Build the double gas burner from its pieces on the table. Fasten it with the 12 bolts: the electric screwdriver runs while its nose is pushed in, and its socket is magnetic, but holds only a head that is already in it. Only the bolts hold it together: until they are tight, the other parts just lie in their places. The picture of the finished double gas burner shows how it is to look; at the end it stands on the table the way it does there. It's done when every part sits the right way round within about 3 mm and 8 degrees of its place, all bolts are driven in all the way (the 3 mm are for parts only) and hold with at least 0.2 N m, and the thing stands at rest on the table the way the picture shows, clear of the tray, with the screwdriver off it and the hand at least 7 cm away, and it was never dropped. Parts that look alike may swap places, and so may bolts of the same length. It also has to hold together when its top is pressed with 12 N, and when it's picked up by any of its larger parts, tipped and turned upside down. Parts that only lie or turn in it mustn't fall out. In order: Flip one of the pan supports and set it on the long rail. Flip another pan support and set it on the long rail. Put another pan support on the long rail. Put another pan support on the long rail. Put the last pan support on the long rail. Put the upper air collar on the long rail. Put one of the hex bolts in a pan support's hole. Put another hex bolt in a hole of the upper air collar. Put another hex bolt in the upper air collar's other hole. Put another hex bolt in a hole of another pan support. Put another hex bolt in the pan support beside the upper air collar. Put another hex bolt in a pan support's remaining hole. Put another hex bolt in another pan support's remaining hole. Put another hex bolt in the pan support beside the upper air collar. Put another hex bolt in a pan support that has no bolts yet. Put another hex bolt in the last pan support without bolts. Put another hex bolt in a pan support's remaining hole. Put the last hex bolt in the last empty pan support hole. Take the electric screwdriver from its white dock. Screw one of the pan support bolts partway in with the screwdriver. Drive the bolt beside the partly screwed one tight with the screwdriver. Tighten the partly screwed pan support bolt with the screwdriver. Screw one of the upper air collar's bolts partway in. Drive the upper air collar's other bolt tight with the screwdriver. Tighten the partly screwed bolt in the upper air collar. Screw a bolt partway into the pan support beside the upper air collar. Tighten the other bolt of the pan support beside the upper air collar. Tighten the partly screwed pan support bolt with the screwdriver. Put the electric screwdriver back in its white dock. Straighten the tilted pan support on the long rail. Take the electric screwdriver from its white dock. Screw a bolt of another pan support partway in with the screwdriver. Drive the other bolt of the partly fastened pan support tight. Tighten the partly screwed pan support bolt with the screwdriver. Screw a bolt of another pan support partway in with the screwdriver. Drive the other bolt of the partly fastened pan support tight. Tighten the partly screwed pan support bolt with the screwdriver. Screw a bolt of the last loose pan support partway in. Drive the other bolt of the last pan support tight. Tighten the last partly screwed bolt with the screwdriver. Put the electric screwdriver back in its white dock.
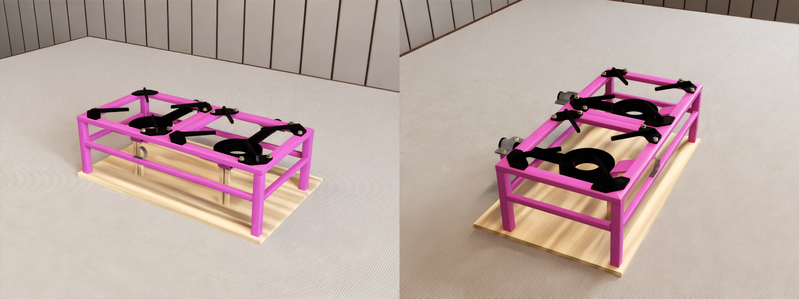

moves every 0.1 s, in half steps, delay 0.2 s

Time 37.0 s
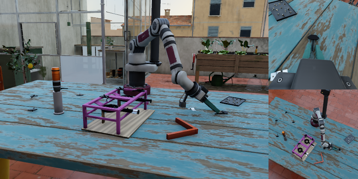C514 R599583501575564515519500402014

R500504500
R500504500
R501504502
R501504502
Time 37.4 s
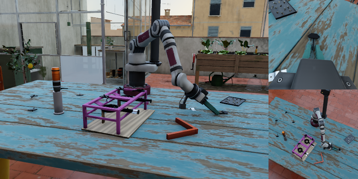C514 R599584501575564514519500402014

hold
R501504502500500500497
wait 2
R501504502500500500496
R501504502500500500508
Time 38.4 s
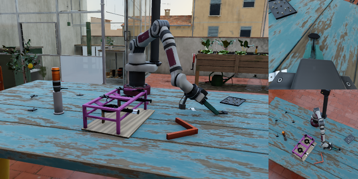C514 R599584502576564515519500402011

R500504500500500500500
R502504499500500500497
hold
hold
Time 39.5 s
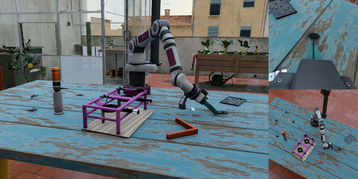C514 R599584501576564515519500402003

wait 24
R500496500
R498476501499500504500
R489458505498498513500
R465454514496494530500
R445458518494492545500
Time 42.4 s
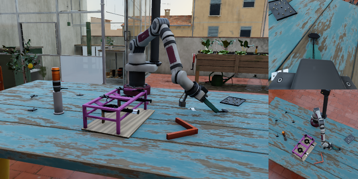C514 R598581502574566514519500402003

R437466518493492554500
R438476518491492557500
R442478515493492556500
R444480516496494557500
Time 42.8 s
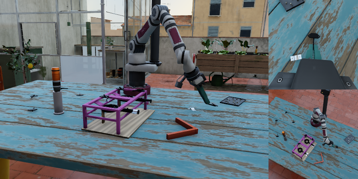C514 R587573506548587513523502403003

R444482516494496558500
R444486516492498559500
R446488515489502557500
R449488517487502558500
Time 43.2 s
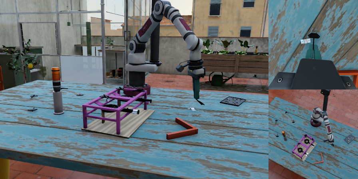C514 R575569509508599509525507403003

R451490518487502558500
R454490515487502558500
R455490509487500558500
R454492507487500556500
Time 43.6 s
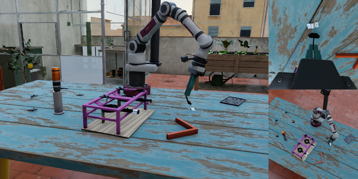C514 R564566513467594501521508402003

R457498508485502556500
R455504511485502558500
R454510513487502556500
R452518516486502554500
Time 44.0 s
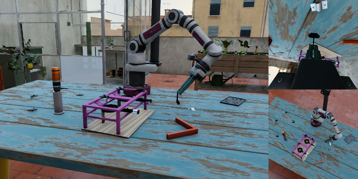C514 R555565515432573493517506402003

R455526517484502552500
R459530516486500546500
R470532511491500534500
R483532507493500521500
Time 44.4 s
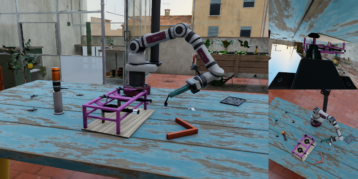C514 R546569518410543489514502401003

R501526504
R515520500
R516518499501498498508
R515518500
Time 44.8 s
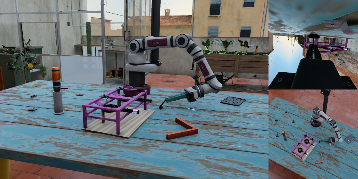C514 R543576520404526487513500401003

R515520500502500493500
R513520501501500489500
R512520499501500489500
R513520501501500489500
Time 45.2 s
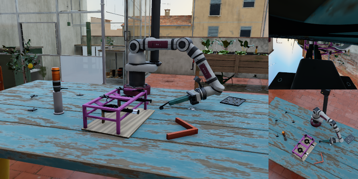C514 R546580520405528487514500401004

R511516501501500489500
R509510502502500491500
R506506500502500493500
R504502499501500496514
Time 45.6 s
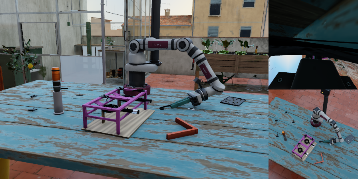C514 R548583520407535487514500401003

R500500500501500498511
hold
hold
hold
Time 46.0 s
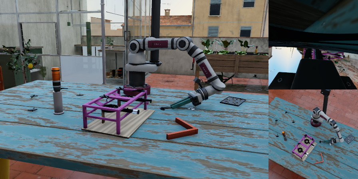C514 R549584520408538487514500401014

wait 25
R500486500
R499464498500500500503
R497460497502502487500
R496470495508504469500
R493480496513504457495
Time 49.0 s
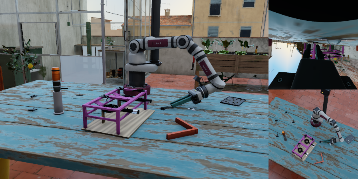C514 R549580520408538487514500401014

R487486498513504451500
R485492500509504445500
R485496500507504444500
R488494501505502446500
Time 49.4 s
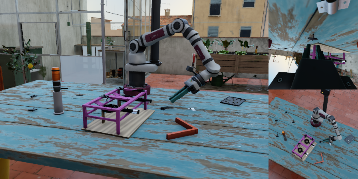C514 R547575519424564493513504401012

R488490503502502449500
R490496503501502458500
R494506500500500471500
R498506499499500484500
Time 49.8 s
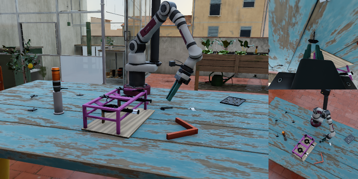C514 R544574519452588496512502401012

R500502500
hold
R500502500500500500500
hold
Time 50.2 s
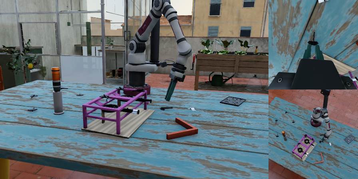C514 R543575520470595496512499401012

R500500500
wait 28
R500506500
R502522499
R502528501
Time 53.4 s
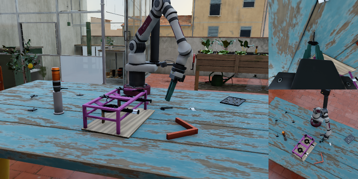C514 R543575520470595496512499401012

R501524502
R501520502
R500518500
R499518498
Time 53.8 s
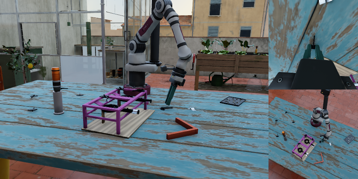C514 R543580520470595496512500401012

R499518498
R499516498
hold
R500504500500500500497
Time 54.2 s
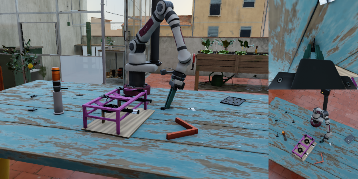C514 R543585520469595496512500401012

hold
R502502499500500500491
hold
hold
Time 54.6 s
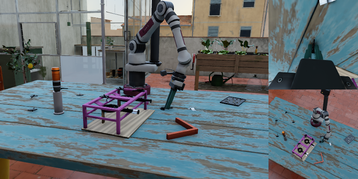C514 R543585520469595496512500401003

hold
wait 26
R500484500
R499458498
R489432497501506502500
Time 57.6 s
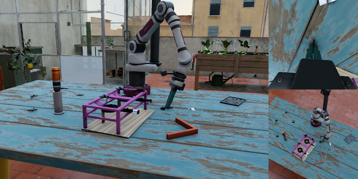C514 R543585519469595496512500401002

R476416495503512503500
R460410491505514505500
R449410490507516504500
R441416484509510502500
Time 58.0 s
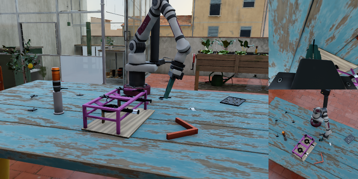C514 R540569518469595498506500400002

R432428474508502500500
R418448467508494500500
R407470464506486500500
R400486462504482499500
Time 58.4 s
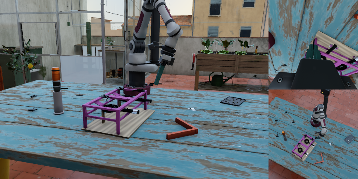C514 R526552514471595505502506400002

R398496463502478499500
R398502463498474499500
R400506462492472500500
R406512462488472501500
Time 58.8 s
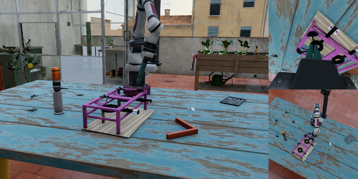C514 R504550506472596504516509402002

R413516465487474504500
R432522474489480505500
R456526484493486504500
R477520492
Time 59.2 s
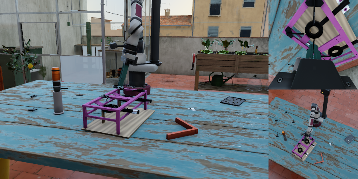C514 R485553498473596491535501406002

R491510496
R498502499498500501500
hold
hold
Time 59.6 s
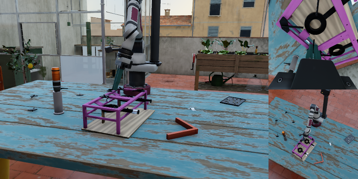C514 R480556497472595488539500408002

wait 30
R500502500
R495506497503498497500
R490512493505498495500
R490514495
R496514499
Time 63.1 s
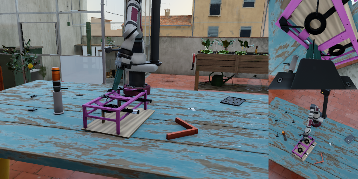C514 R480557497473596488539500408002

R500510500500500500500
R502504499500500500514
R502500499500500500511
R500500500
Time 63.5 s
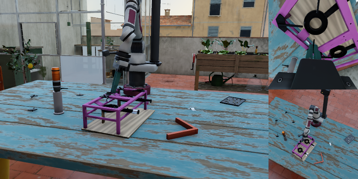C514 R479560496474596489540500408002

hold
hold
hold
hold
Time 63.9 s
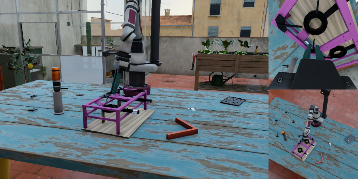C514 R479560496474596489540500408013

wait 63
R498486501
R494466500500502500500
R469462507495514495500
R437476518487528489500
R418492528482538487500
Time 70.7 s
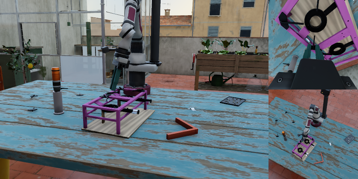C514 R477555496475596489538499407013

R411502532479544485500
R412508536480548483500
R419510536484548480500
R420510533487548477500
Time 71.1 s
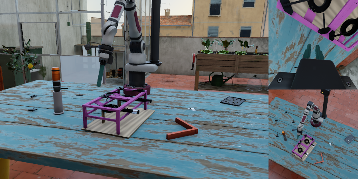C514 R462554501481597483513485402013

R419508529491548476500
R417508530494548473500
R417508530497546470500
R417508528497544468500
